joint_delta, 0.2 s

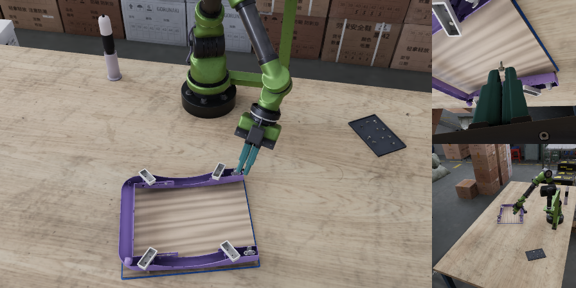R joints -20 15 20 121 -65 52 70, 369 159 125, 45 -24 -86, 17 97 -18, 6. Camera 1114 230 961, -69 -13 -71, -18 98 0

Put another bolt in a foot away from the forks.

R517484464535456482551507
